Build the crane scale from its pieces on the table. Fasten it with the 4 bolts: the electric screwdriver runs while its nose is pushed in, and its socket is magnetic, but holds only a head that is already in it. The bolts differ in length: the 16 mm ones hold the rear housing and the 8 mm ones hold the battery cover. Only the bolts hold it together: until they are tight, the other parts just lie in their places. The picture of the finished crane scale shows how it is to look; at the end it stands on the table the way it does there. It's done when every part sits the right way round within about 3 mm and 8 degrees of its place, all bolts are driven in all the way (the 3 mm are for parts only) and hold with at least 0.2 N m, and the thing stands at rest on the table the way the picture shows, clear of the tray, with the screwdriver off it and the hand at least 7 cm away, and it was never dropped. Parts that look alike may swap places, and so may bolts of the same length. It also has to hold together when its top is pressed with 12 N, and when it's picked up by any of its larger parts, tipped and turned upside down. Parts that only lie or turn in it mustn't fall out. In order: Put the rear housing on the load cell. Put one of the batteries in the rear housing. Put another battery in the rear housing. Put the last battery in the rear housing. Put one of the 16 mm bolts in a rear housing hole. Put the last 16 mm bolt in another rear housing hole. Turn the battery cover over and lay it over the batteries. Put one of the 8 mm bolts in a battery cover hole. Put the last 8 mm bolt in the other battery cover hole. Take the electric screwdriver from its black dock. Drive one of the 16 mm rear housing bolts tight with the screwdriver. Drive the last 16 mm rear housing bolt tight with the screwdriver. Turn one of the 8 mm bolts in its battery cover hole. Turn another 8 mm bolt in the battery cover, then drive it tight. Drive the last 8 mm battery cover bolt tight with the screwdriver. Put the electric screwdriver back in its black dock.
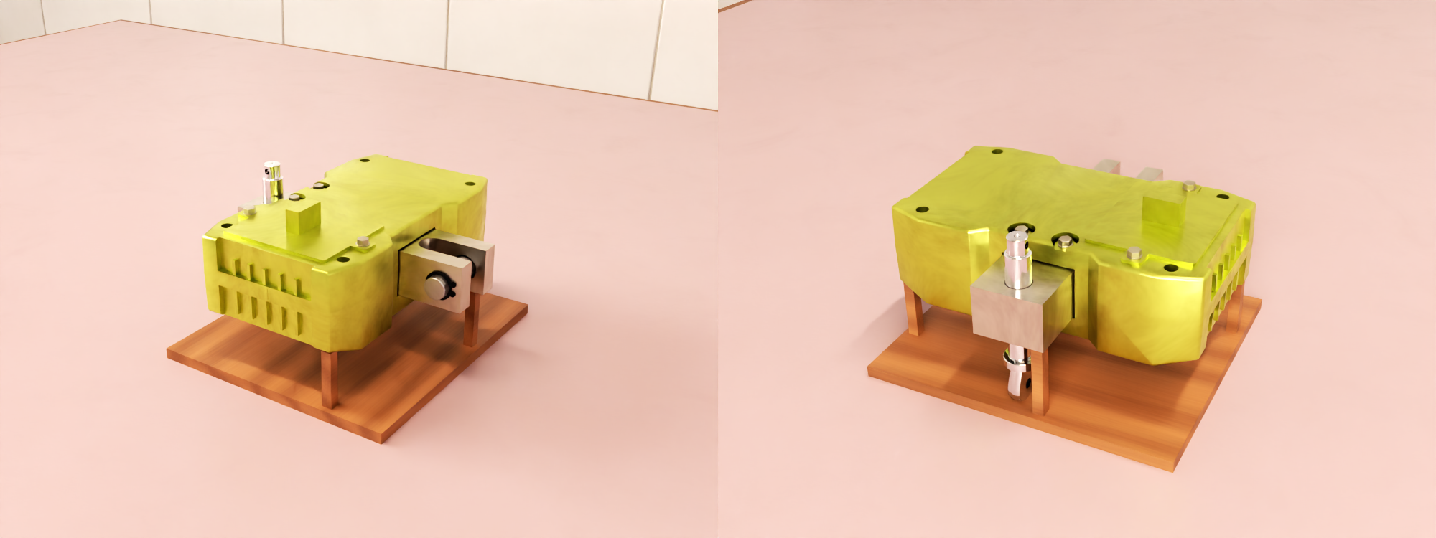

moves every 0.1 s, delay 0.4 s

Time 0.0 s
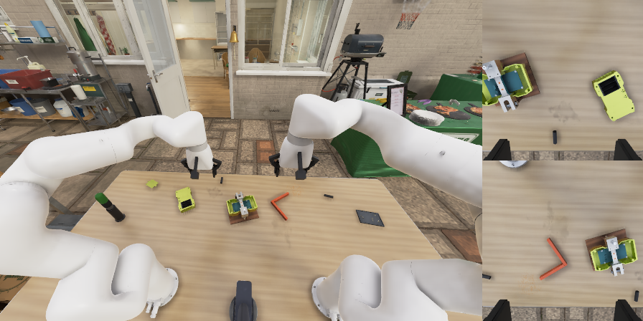C542 R545614353501600500400501505089e606569269 L457635373500600499400500505089e393569287

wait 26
R502501501500502500477 L499501500500498500500
R505502502500505500500 L498502501500495500500
R510505505500512500500 L495503502500488500500
R516508509500519500500 L492505504500481500500
R522511513500526500500 L489507505500474500500
R526514515500532500500 L487510505500468500500
R528517515500534500500 L485510505500466500500
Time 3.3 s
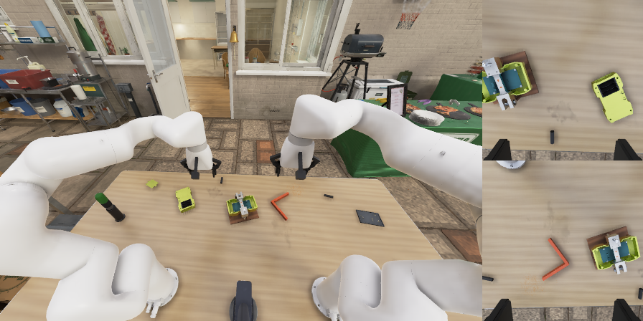C542 R547614354501600500401501511084e606569268 L456635373500600499400500499089e394569287

R529518516500534500500 L485511505500466500500
R530518516500534500500 L486511506500466500500
R530521517500535500500 L485514506500465500500
R530522517501535500500 L485514507501465500500
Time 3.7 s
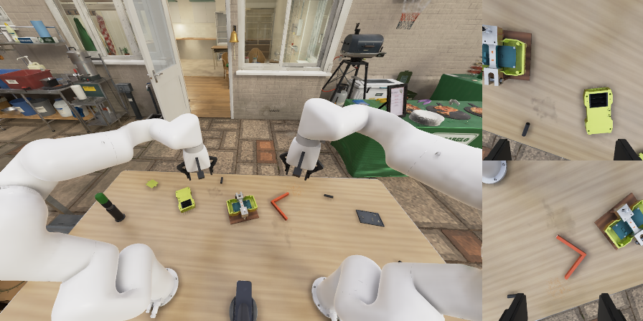C542 R556620359501600499413501550066e605569266 L451639375500600499409500459089e395569285

R529522516501534500500 L486514506500465500500
R529522515501534500500 L487515505500466500500e505499500
R528524515500534500500 L485514506501466500500
R528524516500534500500 L485515506500466500500
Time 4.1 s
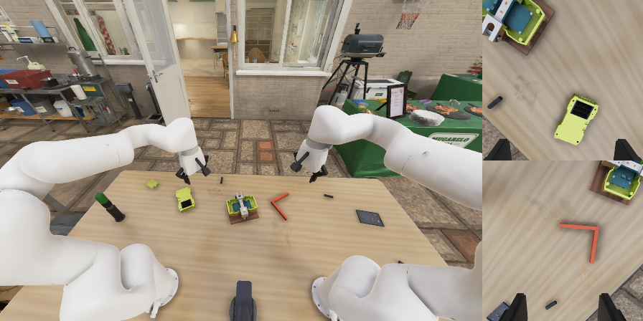C542 R569628366501600499449501586066e602568265 L445644378500600500441500419089e398568283

R529525516500534499500 L486514505500466500500
R528524515501533499500 L486514506500466500500
R528525514501533500500 L486515507500465500500
R529525514501534500500 L488516506500466500500
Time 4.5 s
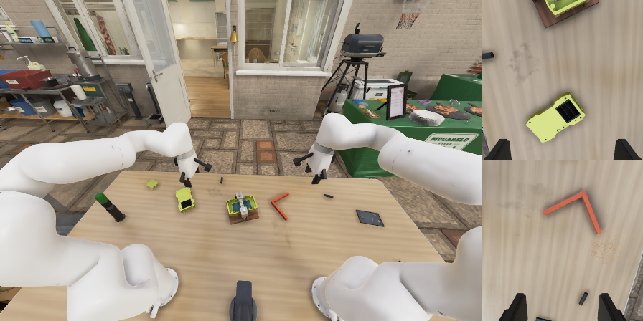C542 R581638373500600499499501600066e597567267 L439650380500600500489500401089e401567282

R529525515501534500500 L486516506501466500500
R530526516501535500500 L485516506501465500500
R530526516500534500500 L485516506500466500500
R529527516500533500500 L486516506500466500500
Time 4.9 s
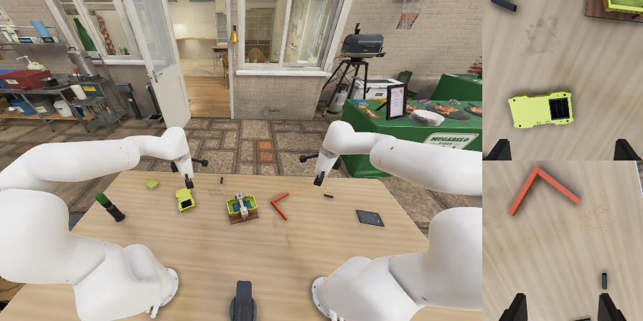C542 R593649379500600499547501588066e592565274 L433657383500600500540499408089e406566284

R530528517501534499500 L485518506500465500500
R531529516501534499500 L486518506500466501500
R529531517501534500500 L485518505500466501500
R528533515501533500500e489513539 L486519505501466500500
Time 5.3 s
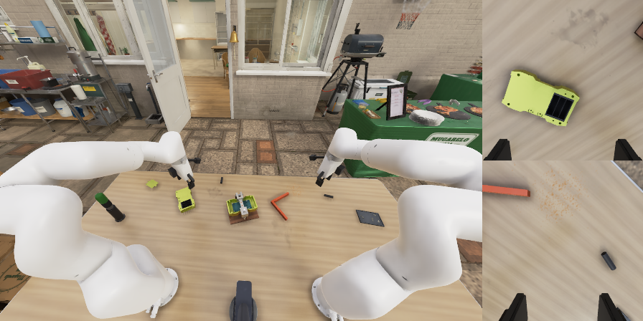C542 R606660386500600499585501553066e588565285 L427663386500600500580500440089e410565287

R524532514501530500500 L486520506501465500500
R517530512501524499500 L486522505500467500500
R513526508500517499500 L488522505500470500500
R506519505501509500500 L490522504501476500500
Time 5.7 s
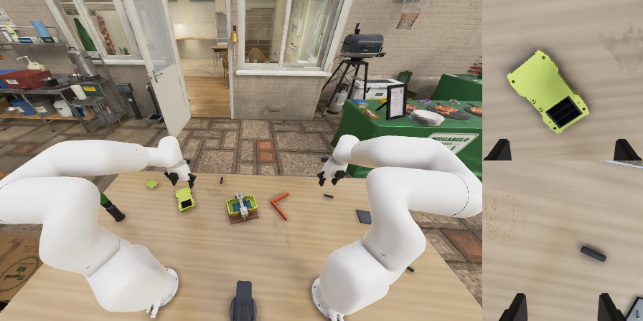C542 R619673393500600499600500505066e584569300 L421671388500600500599500487089e414565292

R502512502 L494520503501483500500
R502506500 L496515502500491500500
R499502501 L498510501
L500505501
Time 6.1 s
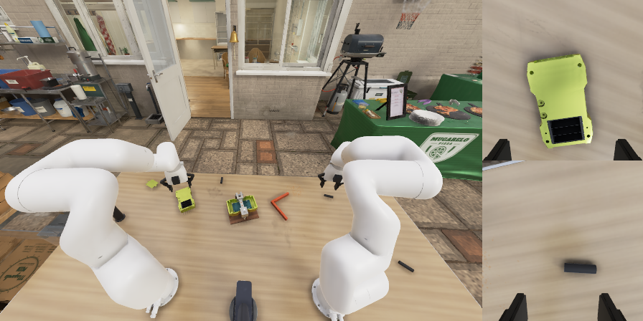C542 R626685397500600499596499473066e581575314 L415680390500600500594500534089e419566298

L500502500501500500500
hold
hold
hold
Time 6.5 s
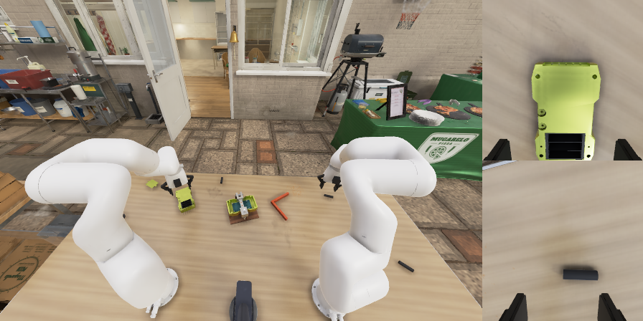C542 R626687397500600500596500472066e581576316 L414686391500600500589500545089e422567304

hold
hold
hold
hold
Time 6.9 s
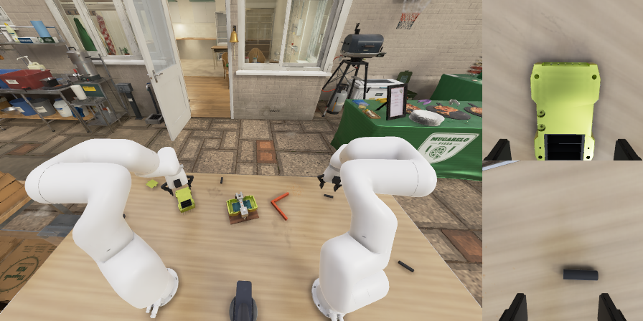C542 R626687397500600500596500472066e581576316 L414686391500600500589500545089e422567304

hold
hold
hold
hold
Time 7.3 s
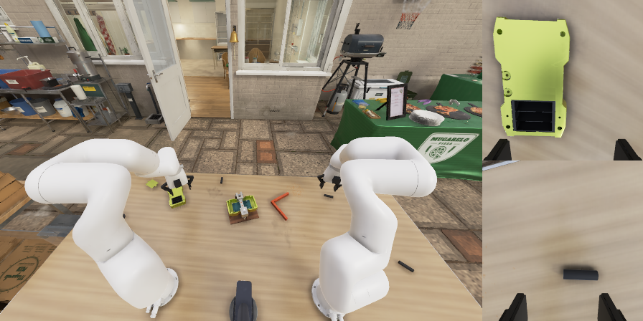C542 R626687397500600500596500472066e581576316 L414686391500600500589500545089e422567303

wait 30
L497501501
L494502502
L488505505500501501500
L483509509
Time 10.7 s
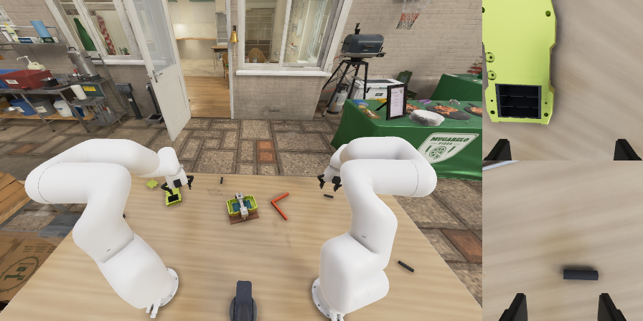C542 R626687397500600500596500472066e581576316 L414686391500600500589500545089e422567303

L478512511500502500500e512508522
L474512513
L472512513500502500500
L473513512500502500500
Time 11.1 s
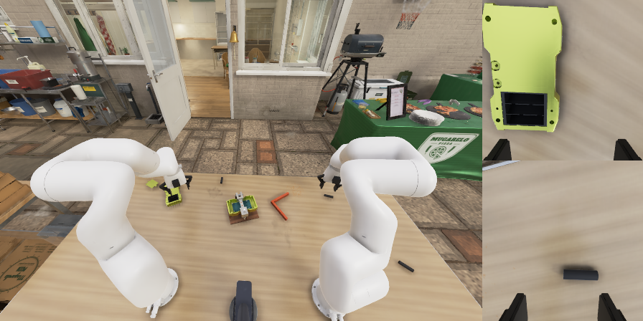C542 R626687397500600500596500472066e581576316 L410688392499600500590501544089e423568305

L478515509500502500500
L484514507
L490513504
L497513503
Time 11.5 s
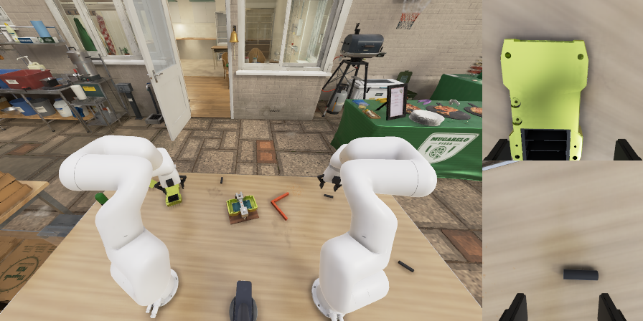C542 R626687397500600500596500472066e581576316 L399693398499600500591501542089e427572315

L500510501
L500506500
L500502500
hold
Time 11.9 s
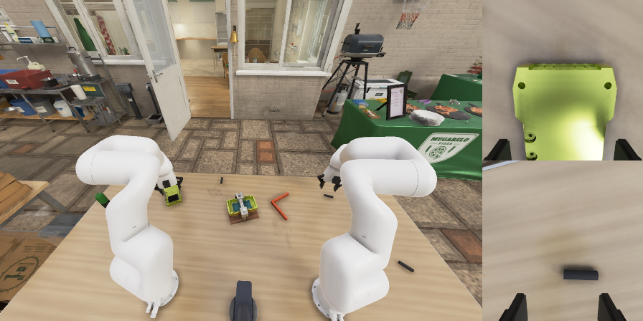C542 R626687397500600500596500472066e581576316 L393699400500600500591500541089e427576323

hold
L500500500500500501476
hold
hold
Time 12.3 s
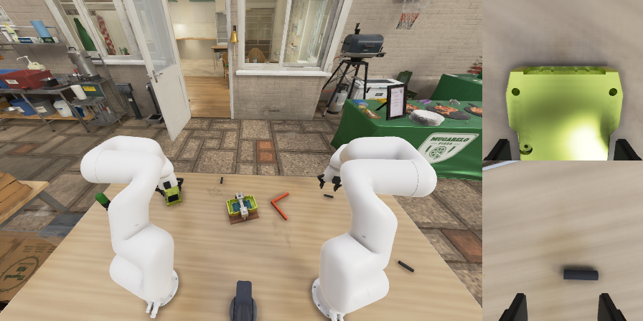C542 R626687397500600500596500472066e581576316 L393701400500600500591500541089e427577325

hold
hold
hold
hold
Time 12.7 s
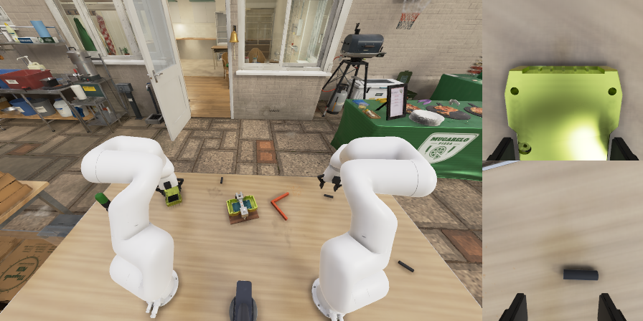C542 R626687397500600500596500472066e581576316 L394702400499600500591501541080e428577325

hold
hold
hold
hold
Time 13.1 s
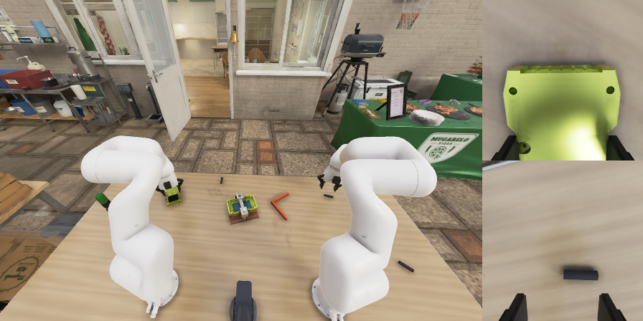C542 R626687397500600500596500472066e581576316 L394701400499600500591501540077e428577325

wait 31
L500497500
L501493500
L504485500500499500500
L508478499500497500500
L517473497500494500500
L526472494499491500500
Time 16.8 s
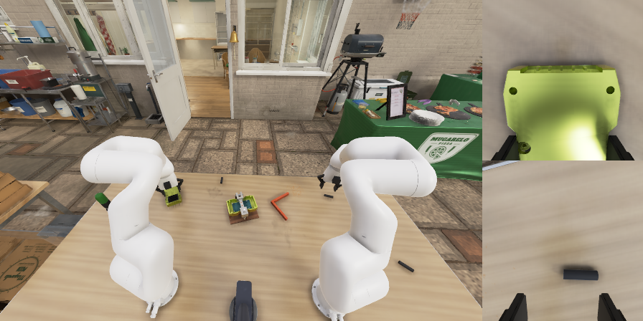C542 R626687397500600500596500472066e581576316 L394701400499600500591501541077e428577325

L537472491499487500500
L541474489499484500500
L546477487500483499500
L548479487500483499500
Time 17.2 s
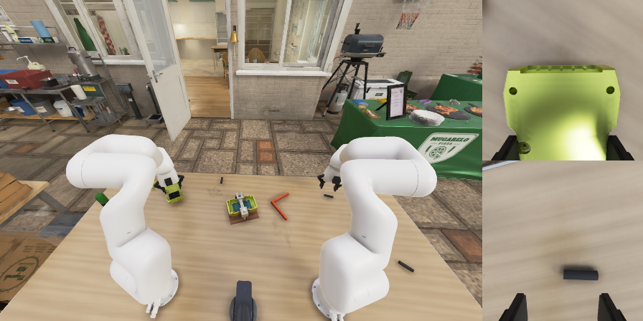C542 R626687397500600500596500472066e581576316 L399692399499600500589501547077e427573318

L548483486499483500500
L548485488499482500500
L547487487499482500500
L548487487499482500500
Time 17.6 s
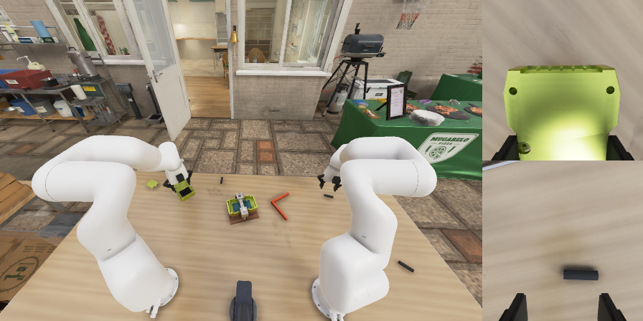C542 R626687397500600500596500472066e581576316 L417681394499600500575500566077e424568305

L549488487500482500500
L551489487500482499500
L550490487499482500500
L550491487499482500500
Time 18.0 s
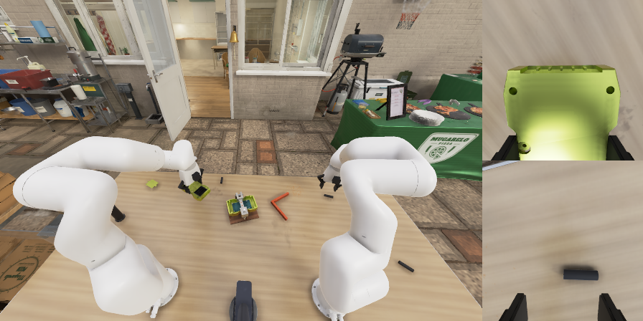C542 R626687397500600500596500472066e581576316 L437675389499600499555501583077e420566297

L551493486500481500500
L549496487500481500500
L550498487500482499500
L552500487499482499500
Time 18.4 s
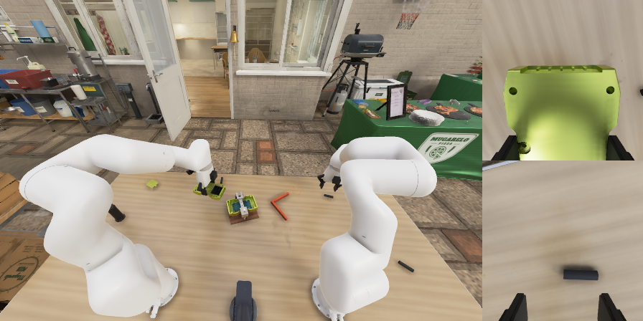C542 R626687397500600500596500472066e581576316 L458671383499600499530502595077e420565295

L549503488500482500500
L544507489500483500500
L536513491500487500500
L526516494500491499500
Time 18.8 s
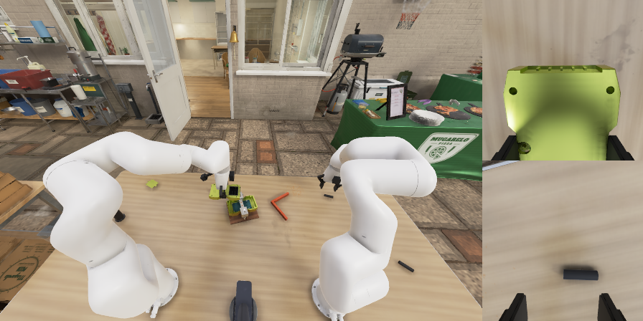C542 R626687397500600500596500472066e581576316 L480670378499600499503501600077e426566296

L516518496500495499500
L507517499500497499500e513504502
L501513500
L500509500
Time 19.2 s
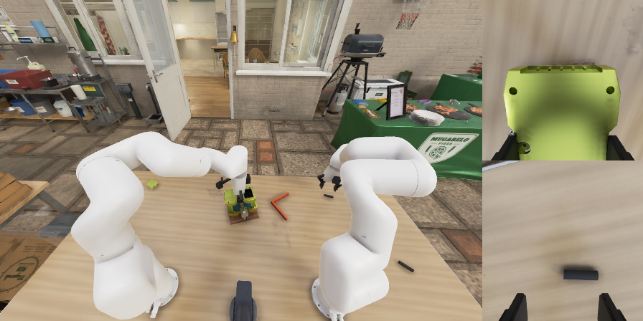C542 R626687397500600500596500472066e581576316 L497674373499600498481502598077e435568299

hold
hold
L500499500
hold
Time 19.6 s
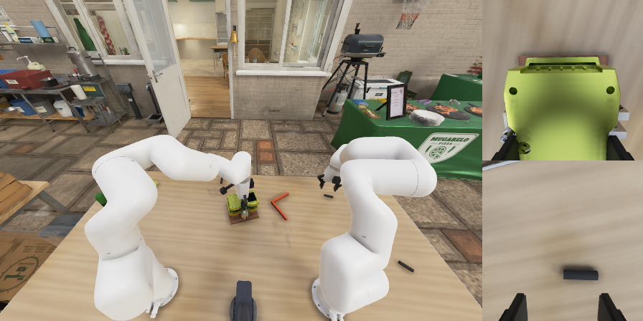C542 R626687397500600500596500472066e581576316 L500680373500600498477502597077e440570301

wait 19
L500500500
L499501499
L497502498
L496503498
L496503499501500500500
L497505499
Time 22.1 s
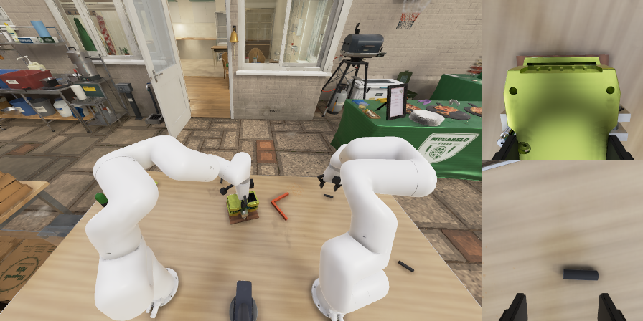C542 R626687397500600500596500472066e581576316 L500681373500600498477502597077e441570301

L500505500
L501506500
L501506501
L500506500
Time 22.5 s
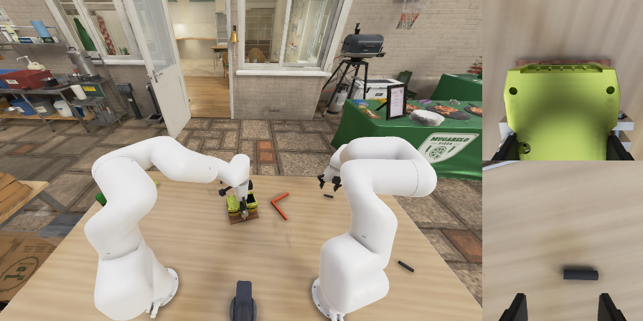C542 R626687397500600500596500472066e581576316 L499683372499600498477501597077e440570301

L499505500
L500504500
L500504500
hold
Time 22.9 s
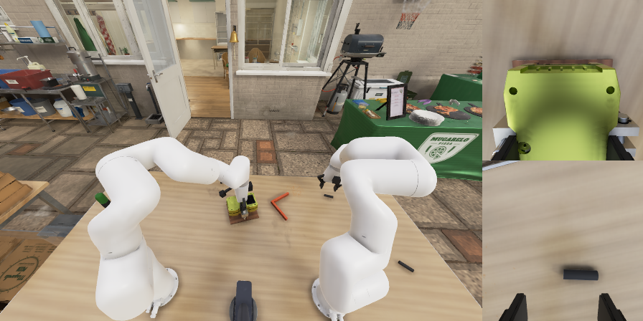C542 R626687397500600500596500472066e581576316 L499685372499600499477501597077e442570302

L500499500
hold
hold
L500500500
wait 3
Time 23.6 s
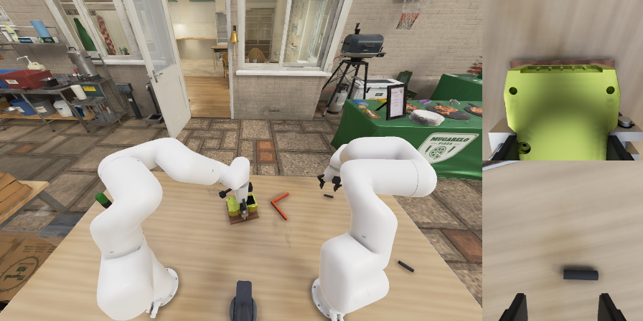C542 R626687397500600500596500472066e581576316 L499687372500600499477501597077e442571302

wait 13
L499500500500500501514
L499500500500500501503
hold
L501498499
L502496498
L500493500
L500490500
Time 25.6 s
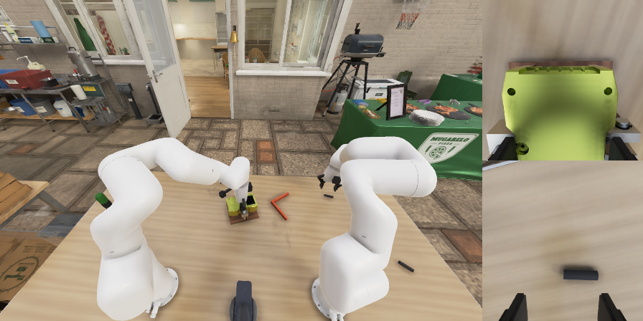C542 R626687397500600500596500472066e581576316 L498687373499600499477501597085e442571302

L500486500
L500483500
L499481501
L501481500
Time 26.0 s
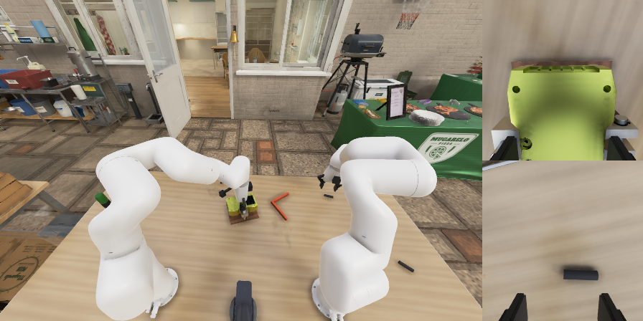C542 R626687397500600500596500472066e581576316 L498685372499600499477501597080e442570302

L499487500
L500492500
L500497500
hold
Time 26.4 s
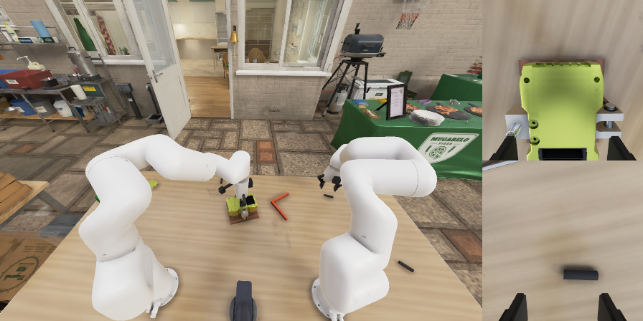C542 R626687397500600500596500472066e581576316 L499677372499600499477501597080e438569300

hold
hold
hold
hold
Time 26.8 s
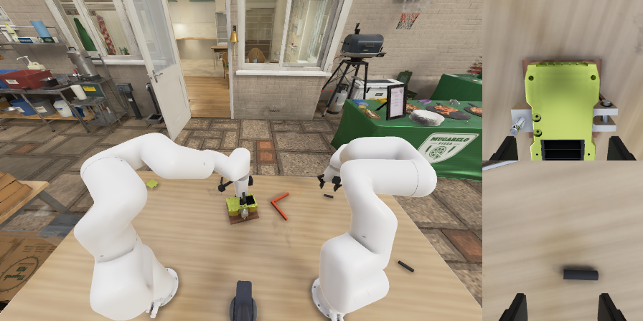C542 R626687397500600500596500472066e581576316 L499674372499600499477501597080e436568299

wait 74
R501502500500500500496
R503504499
R507509497500501500500
R511514495500502500500
R512519494499502500500
R509520496500502500500
R506518498
